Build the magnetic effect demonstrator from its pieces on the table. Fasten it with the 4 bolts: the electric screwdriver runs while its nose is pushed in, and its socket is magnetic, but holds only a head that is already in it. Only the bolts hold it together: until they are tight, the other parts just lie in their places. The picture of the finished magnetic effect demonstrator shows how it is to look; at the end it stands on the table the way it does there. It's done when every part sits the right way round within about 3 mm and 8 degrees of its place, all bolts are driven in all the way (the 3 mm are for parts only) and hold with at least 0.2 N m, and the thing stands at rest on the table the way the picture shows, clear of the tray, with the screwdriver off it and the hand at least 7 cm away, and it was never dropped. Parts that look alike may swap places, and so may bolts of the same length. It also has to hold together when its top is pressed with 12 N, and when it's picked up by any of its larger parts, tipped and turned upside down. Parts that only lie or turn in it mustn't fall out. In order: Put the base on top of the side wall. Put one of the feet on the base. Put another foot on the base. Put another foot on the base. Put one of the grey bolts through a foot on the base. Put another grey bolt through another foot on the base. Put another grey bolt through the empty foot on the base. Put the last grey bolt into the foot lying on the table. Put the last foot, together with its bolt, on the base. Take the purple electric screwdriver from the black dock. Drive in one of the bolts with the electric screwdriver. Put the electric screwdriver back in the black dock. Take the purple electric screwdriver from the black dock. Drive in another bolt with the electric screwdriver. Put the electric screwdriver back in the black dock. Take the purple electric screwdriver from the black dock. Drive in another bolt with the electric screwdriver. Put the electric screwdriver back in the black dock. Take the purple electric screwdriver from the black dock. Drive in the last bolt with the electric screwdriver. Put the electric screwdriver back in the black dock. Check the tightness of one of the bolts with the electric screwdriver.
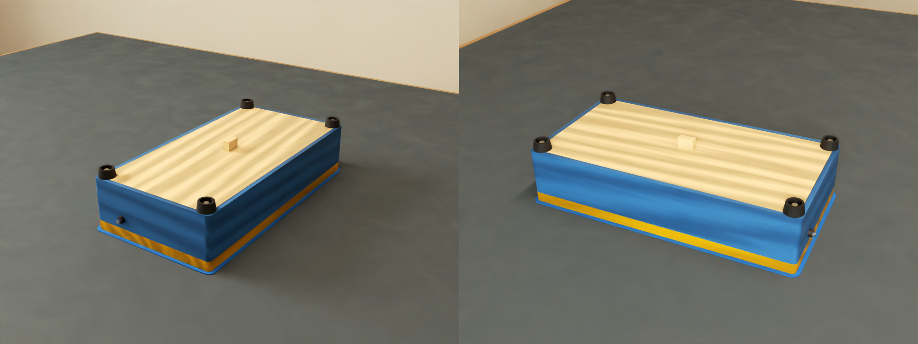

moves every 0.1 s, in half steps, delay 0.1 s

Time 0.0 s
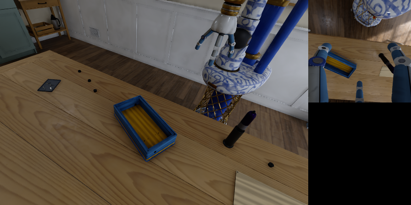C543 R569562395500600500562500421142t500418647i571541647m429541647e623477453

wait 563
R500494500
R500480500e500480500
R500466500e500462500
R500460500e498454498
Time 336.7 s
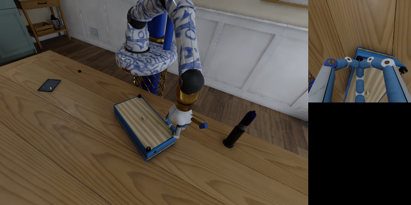C543 R535624340500600500406500465000t500491632i507504631m494505631e520518407

hold
hold
hold
hold
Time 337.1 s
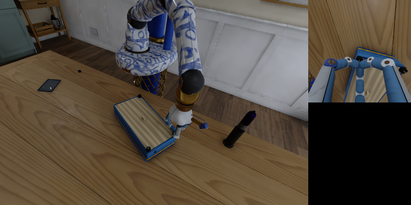C543 R535624340500600500406500465000t500491632i507504631m494505631e520518407

hold
hold
hold
R500498498
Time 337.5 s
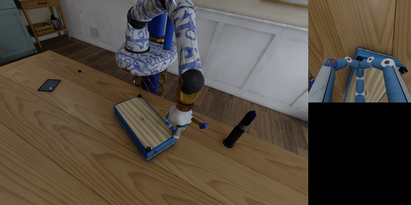C543 R535624340500600500406500465000t500491632i507504631m494505631e520518407

R500494498
R500490500
R500490500
R500494500
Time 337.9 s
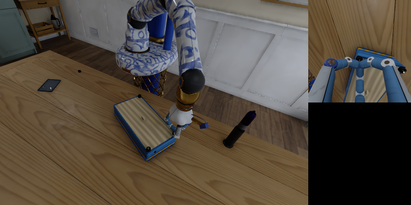C543 R535622340500600500406500465000t500492632i507504631m494505632e520517407

hold
hold
Rm502497497
hold
hold
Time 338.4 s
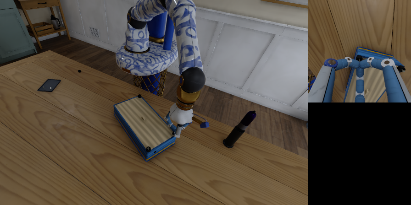C543 R535622340500600500406500465000t500492632i507504631m494505631e520517407

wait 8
Rm503497497
hold
Rt500501500
hold
R500504502
R498508502
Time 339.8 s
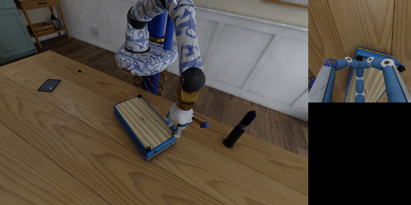C543 R535622340500600500406500465000t500492632i506504631m493504631e520517407

R498508504
R498506504
R498504504
R498504502
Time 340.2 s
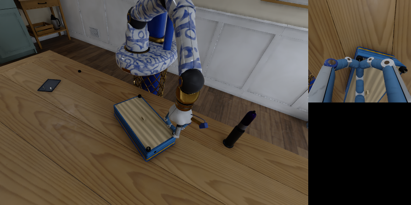C543 R535624340500600500406500465000t500492632i506504631m493504631e520517407

R498504500i496498497m504497497
R500504496
R500504498i497499498
R500504500
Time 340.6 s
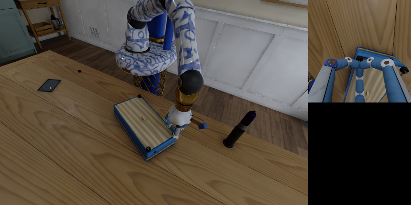C543 R535625340500600500406500465000t500492632i506504631m494504631e520518407

R500506502m503498498
R500506500
R500506500
R500504500i497498498
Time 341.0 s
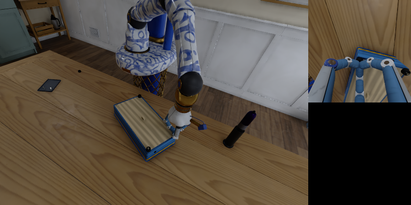C543 R535626340500600500406500465000t500492632i506504631m494504631e520519406

R500504500
hold
R500502500
R500500500
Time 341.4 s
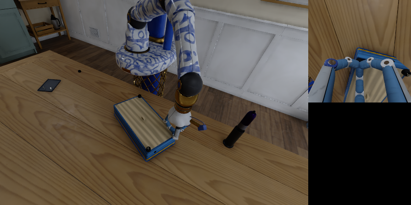C543 R535626340500600500406500465000t500492632i506504631m494504631e520519406

hold
hold
hold
Rm504499498
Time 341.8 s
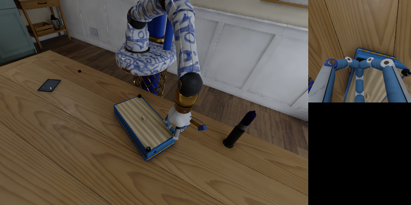C543 R535626340500600500406500465000t500492632i506504631m494504631e520519406

hold
hold
hold
hold
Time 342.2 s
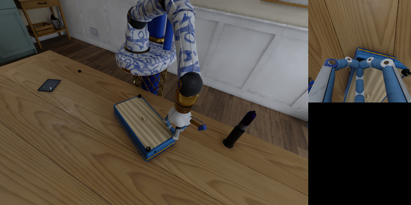C543 R535626340500600500406500465000t500492632i506504631m494504631e520519406

hold
hold
hold
R502500500i498498498m503499498
Ri499499499m501500499
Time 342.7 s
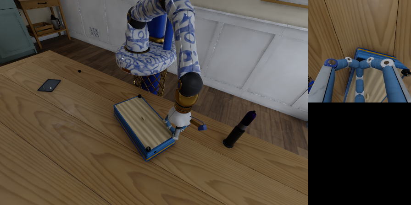C543 R535626340500600500406500465000t500492632i506504631m494504631e520519406

Rt500499500i501500500m499500500
Ri501501500m498501500
Rt500497500i502501500m498501500
Rt500497500i503502500m498501500
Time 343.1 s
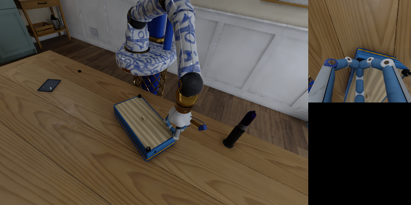C543 R535626340500600500406500465000t500491632i506504631m493504631e520519406

Ri503502501m497501501
Ri503502501m497501501
Rt500498501i503501502m497502502
Rt500497501i503502502m497502501
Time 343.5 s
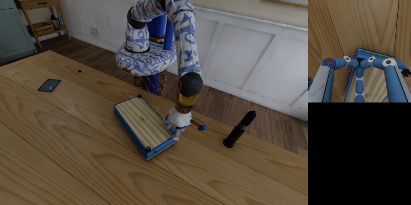C543 R535626340500600500406500465007t500488632i509506631m490505632e520519406

Ri503501501
hold
Rt500498500
R500494498
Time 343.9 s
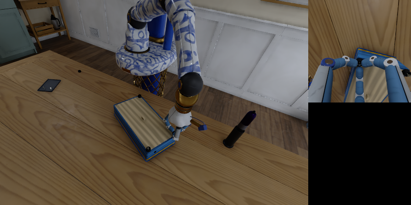C543 R535626340500600500406500465012t500486632i512507632m488507632e520519406

R500486498
R500478500
R500474502t500501500
R500478502
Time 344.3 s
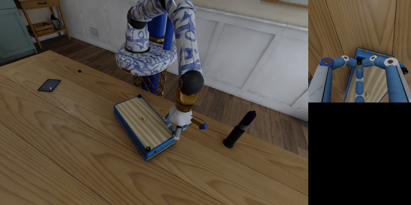C543 R535623340500600500406500465013t500485632i513507632m488507633e519517407

R500484500
R500490500
hold
hold
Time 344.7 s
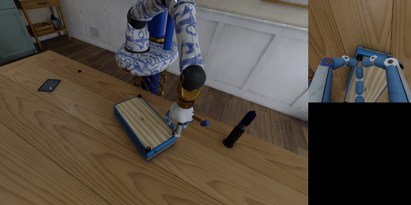C543 R535620340500600500406500465013t500486632i513507632m488507633e519515408

hold
hold
hold
hold
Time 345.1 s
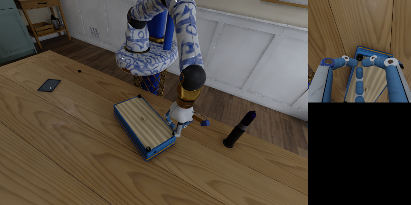C543 R535620340500600500406500465013t500486632i513507632m488507633e519515408

hold
hold
hold
hold
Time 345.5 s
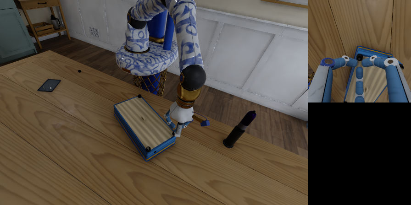C543 R535620340500600500406500465013t500486632i513507632m488507633e519515408

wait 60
R496500502
R483500506
R464498514
R441500526
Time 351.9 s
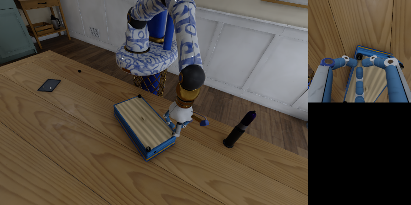C543 R533620341500600500406500465013t500486632i513507632m488507633e518513409

R422500536500498502500
R411500541
R405498542500498500500
R403498540502498500500
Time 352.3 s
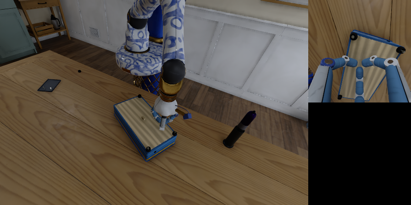C543 R516620349500600499407499464013t500486632i513507632m488507632e509504411

R403498540502498500500
R404498538
R401496540502498500500
R403498540
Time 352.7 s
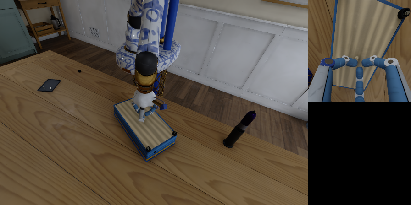C543 R495620357500600500407500462013t500486632i513507632m488507633e498497414

R405500540500498502500
R406500538500498502500
R406500538502498500500
R403502540502498500500
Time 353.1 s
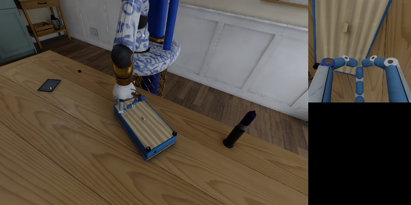C543 R475620366500600499408500461013t500486632i513507632m488507633e487493416

R401502542
R401502542500498500500
R403502540
R403502540500498502500
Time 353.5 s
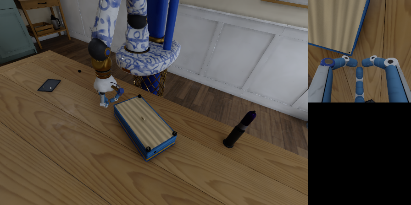C543 R454621375500600500409500459013t500486632i513507632m488507633e474491418

R403502542502498502500
R401502542502498500500
R399502540500498500500
R401502542
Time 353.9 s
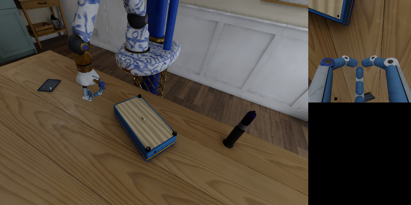C543 R434621384500600500409500458013t500486632i513507632m488507633e461492422

R403500544500498502500
R403500544
R403500542500498500500
R403498540500498500500
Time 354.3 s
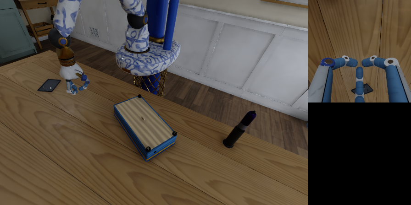C543 R413621394500600500410500457013t500486632i513507632m488507633e449494426

R404498538
R404498536500498502500
R406498538
R405498540500498500500
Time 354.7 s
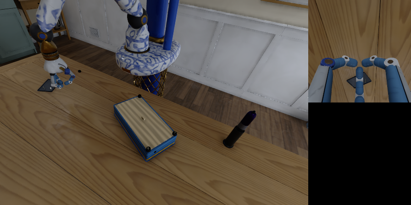C543 R392621402500600500411500455013t500486632i513507632m488507633e438498431

R405500542500498500500
R405506542500498502500
R407512541500498502500
R412524535500498502500
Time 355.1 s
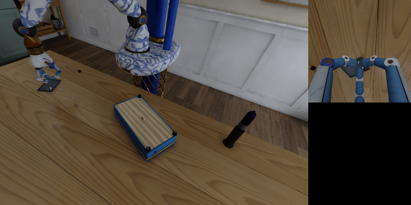C543 R372622411501600500411501454013t500486632i513507632m488507633e426506436

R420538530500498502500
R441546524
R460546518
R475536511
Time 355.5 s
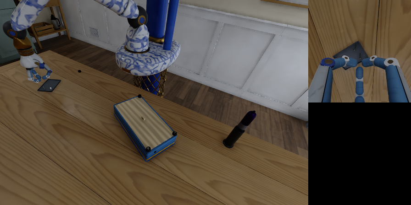C543 R357630417501600500412501453013t500486632i513507632m488507633e417518438

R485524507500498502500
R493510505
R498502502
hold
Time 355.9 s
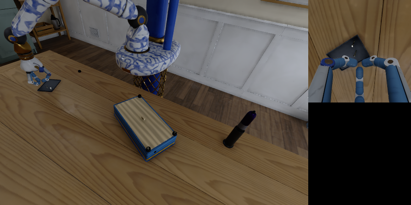C543 R354634419500600500412500452013t500486632i513507632m488507633e415520439

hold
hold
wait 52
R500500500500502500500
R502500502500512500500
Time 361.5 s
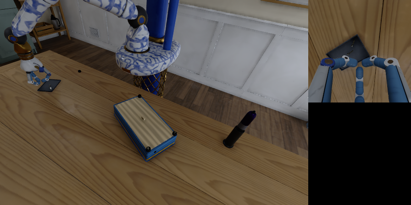C543 R354634419500600500412500452013t500486632i513507632m488507633e415520438

R505498507500524500500
R509498509500532500500
R511500509500536500500
R509500509500538500500
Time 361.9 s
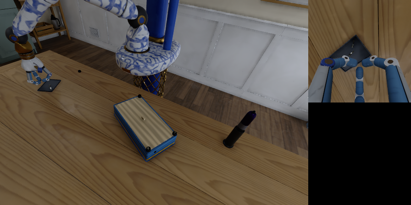C543 R356634420500600500405500469013t500486632i513507632m488507633e417519437

R509500509500540500500
R509500509500540500500
R507500511500538500500
R509500511500538500500
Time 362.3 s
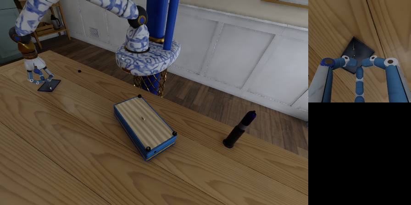C543 R358634422500600500400500498013t500486632i513507632m488507633e418518436

R509500509500538500500
R509500509500538500500
R507498511500538500500
R507498509500534500500
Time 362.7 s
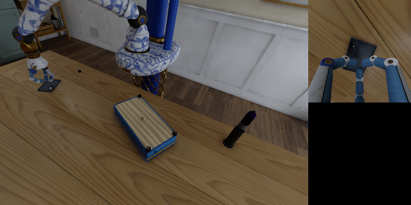C543 R360634424500600500404500526013t500486632i513507632m488507633e420516435

R505500507500528500500
R502500504500518500500
hold
hold
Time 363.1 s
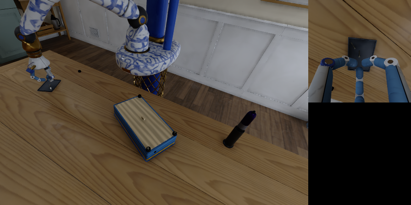C543 R361634425500600500410500543013t500486632i513507632m488507633e420516434

hold
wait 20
R502504500
R502508500
R500512500
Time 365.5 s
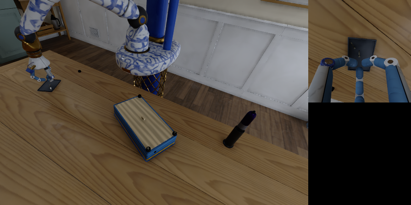C543 R361635425500600500410500543013t500486632i513507632m488507633e420517434

R500512500
R502512500
R502512500
R500512500
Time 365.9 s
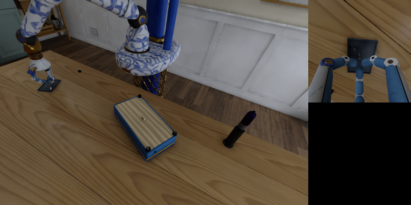C543 R361637425500600500410500543013t500486632i513507632m488507633e419518433

R500510500
R500510500500502500500
R500512500
R500512500
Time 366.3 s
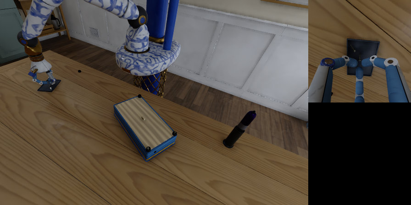C543 R361640425500600500410500544013t500486632i513507632m488507633e418520433

R500512500
R500512500
R498512500
R500508500
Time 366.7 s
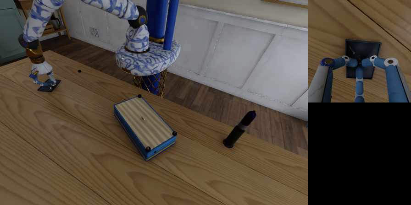C543 R361643425500600500410500544013t500486632i513507632m488507633e418522433

R500508502
hold
R500504500
hold
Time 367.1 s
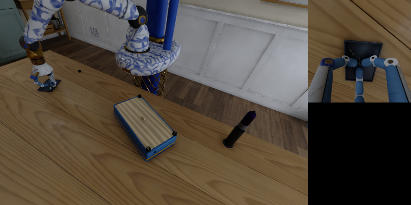C543 R361644426500600500410500544013t500486632i513507632m488507633e417523433

R502504500
R500506500
R500500500i500500501
Rt500500501
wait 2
R500500500
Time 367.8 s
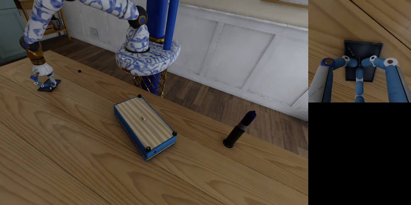C543 R361644425500600500410500544012t500486632i512507632m488507632e417523433

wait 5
R500502500
R500504500
Rt500501499i498499499m501499499
Rt500504498i495497497m504497497
Rt500506497i492496495m508496495
Rt500506497i492496495m508496495
Rt500506496i492495494m509495494
R500500500t500505497m507496495
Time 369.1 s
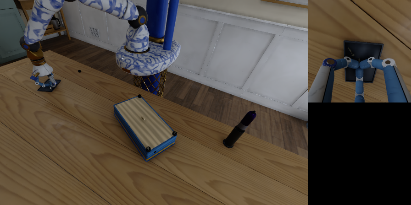C543 R361645425500600500410500544002t500491630i507504630m492504629e417523433

R500502500t500505497i492495494m508495495
hold
hold
Ri492496494
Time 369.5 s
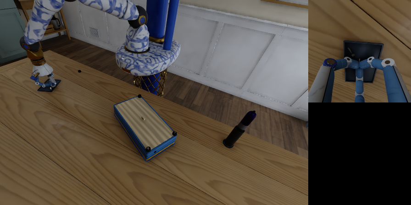C543 R361645425500600500410500544001t500491630i507504630m492504630e417523433

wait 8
Ri491496494
Rt500505498
Rm508496494
hold
Rt500505497
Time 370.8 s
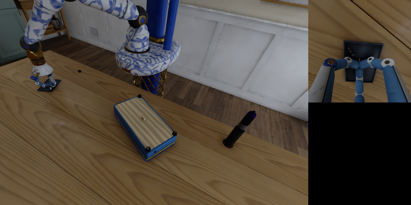C543 R361645425500600500410500544001t500491630i507504630m492504630e417523433

hold
hold
Rm509495493
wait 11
Ri491497494
hold
hold
hold
Rt500504498
hold
hold
hold
hold
hold
hold
R500492500
R502476498
